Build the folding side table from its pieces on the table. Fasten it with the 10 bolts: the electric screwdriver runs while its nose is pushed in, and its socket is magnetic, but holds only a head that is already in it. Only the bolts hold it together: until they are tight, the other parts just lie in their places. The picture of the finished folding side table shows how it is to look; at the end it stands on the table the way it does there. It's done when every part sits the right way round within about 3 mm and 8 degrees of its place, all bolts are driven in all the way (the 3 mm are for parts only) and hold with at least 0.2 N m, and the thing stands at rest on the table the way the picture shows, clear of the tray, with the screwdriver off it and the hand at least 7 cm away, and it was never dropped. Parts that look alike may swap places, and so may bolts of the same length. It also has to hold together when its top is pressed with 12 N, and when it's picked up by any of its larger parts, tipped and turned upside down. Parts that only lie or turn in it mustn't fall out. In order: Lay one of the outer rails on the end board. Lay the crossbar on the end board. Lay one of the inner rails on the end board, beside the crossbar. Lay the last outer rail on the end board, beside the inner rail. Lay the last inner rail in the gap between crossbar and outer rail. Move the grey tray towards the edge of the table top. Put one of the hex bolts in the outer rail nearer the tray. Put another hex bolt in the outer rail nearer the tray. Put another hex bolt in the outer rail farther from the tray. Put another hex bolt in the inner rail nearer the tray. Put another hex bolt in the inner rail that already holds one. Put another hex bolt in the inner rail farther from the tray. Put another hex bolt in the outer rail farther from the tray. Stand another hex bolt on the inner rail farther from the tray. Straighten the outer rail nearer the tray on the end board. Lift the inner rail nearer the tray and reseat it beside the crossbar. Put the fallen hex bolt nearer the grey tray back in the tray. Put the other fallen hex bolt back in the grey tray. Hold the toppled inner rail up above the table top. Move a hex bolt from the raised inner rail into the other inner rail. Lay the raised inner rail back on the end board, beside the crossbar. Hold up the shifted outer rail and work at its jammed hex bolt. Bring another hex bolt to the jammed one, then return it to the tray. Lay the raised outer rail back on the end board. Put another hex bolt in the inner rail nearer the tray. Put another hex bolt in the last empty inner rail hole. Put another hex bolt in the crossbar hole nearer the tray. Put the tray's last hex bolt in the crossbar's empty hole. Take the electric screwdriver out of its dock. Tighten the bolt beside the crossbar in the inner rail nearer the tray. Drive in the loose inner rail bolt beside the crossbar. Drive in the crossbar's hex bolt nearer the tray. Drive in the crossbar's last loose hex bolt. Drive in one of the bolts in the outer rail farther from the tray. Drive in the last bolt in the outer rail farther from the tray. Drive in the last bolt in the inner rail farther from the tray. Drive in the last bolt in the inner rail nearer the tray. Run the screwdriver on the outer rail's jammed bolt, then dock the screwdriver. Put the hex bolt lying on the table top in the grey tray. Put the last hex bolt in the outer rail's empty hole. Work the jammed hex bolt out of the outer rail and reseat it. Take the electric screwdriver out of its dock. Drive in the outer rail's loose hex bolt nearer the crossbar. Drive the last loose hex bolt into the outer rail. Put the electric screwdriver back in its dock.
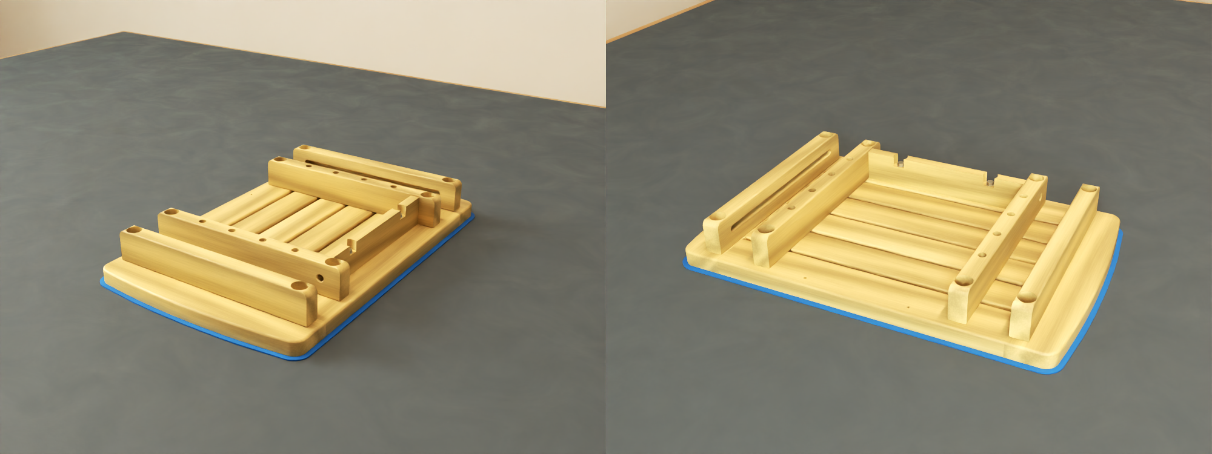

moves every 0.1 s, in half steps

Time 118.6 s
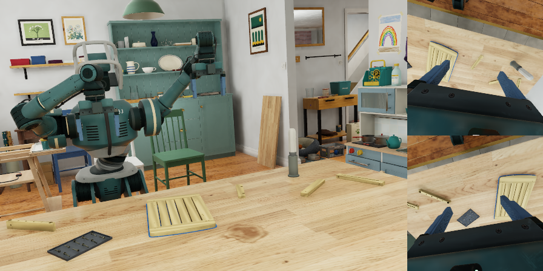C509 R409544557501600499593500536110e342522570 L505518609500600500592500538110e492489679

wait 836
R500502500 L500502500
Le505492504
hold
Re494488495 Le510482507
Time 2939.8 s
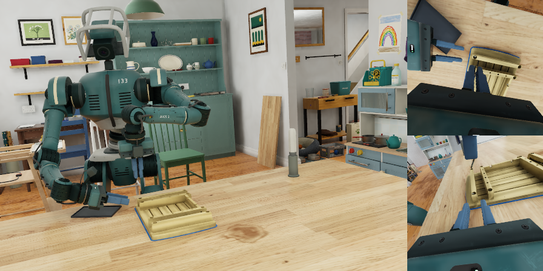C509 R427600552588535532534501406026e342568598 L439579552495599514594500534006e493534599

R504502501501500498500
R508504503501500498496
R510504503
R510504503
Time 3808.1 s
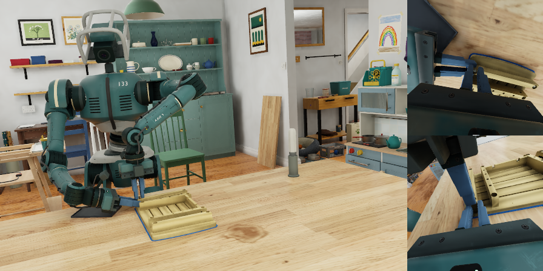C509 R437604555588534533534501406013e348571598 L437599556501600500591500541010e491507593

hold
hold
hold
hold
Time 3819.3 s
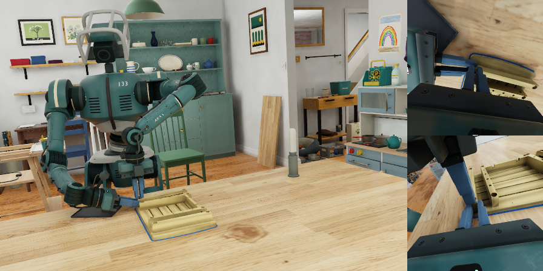C509 R437604555588534533534502406013e348571598 L437599556501600500591500541006e491507593

hold
hold
hold
hold
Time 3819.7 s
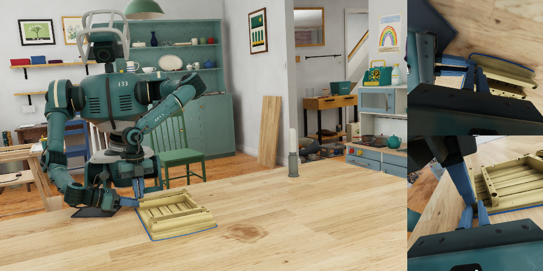C509 R437604555588534533534502406013e348571598 L437599556501600500591500541006e491507593

hold
hold
hold
hold
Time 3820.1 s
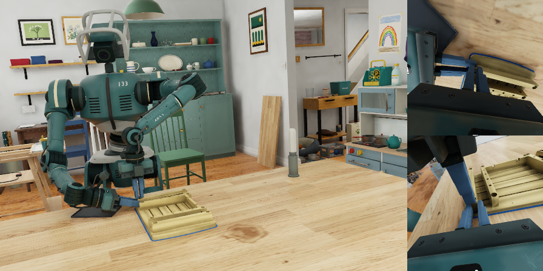C509 R437604555588534533534502406013e348571598 L437599556500600500591500541006e491507593

hold
hold
hold
hold
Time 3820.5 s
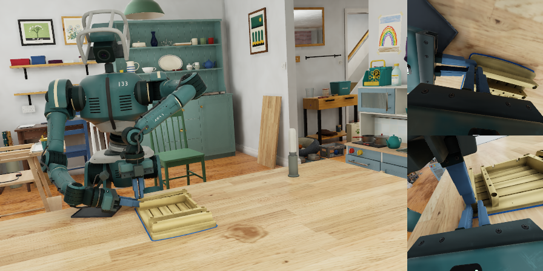C509 R437604555588534533534502406013e348571598 L437599556501600500591500541006e491507593

hold
hold
hold
hold
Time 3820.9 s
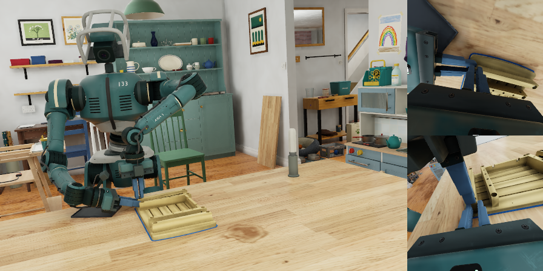C509 R437604555588534533534502406013e348571598 L437599556501600500591500541006e491507593

hold
hold
hold
hold
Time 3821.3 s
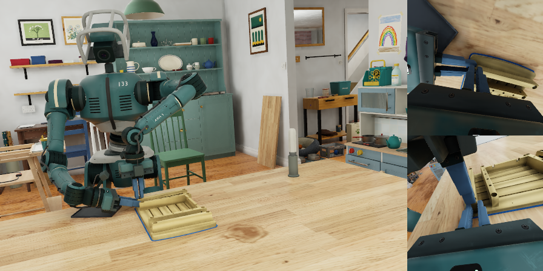C509 R437604555588534533534502406013e348571598 L437599556501600500591500541006e491507593

hold
hold
hold
hold
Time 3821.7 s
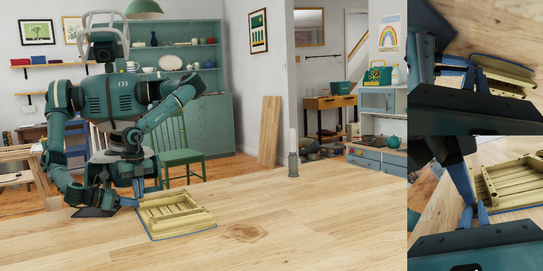C509 R437604555588534533534502406013e348571598 L437599556501600500591500541006e491507593

hold
hold
hold
hold
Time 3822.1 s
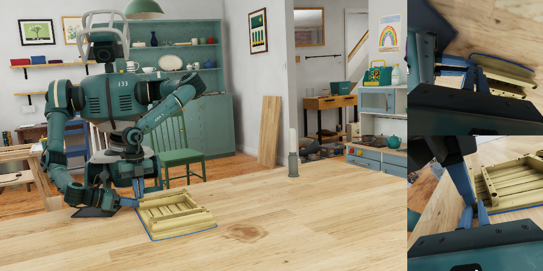C509 R437604555588534533534502406013e348571598 L437599556501600500591500541006e491507593

hold
hold
hold
hold
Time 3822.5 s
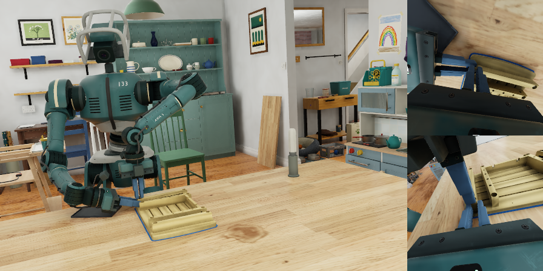C509 R437604555588534533534502406013e348571598 L437598556501600500591500541006e491507593

hold
hold
hold
hold
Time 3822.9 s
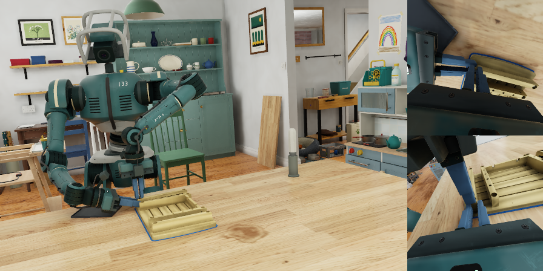C509 R437604555588534533534502406013e348571598 L437598556501600500591499541006e491507593

hold
hold
hold
hold
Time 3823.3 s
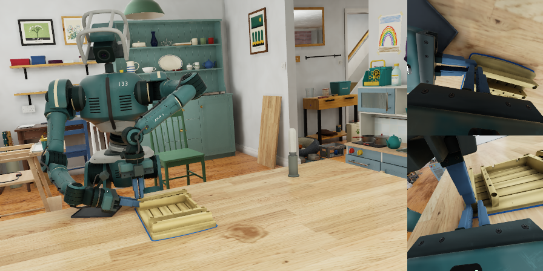C509 R437604555588534533534502406013e348571598 L437598556501600500591500541006e491507593

hold
L498494499
hold
hold
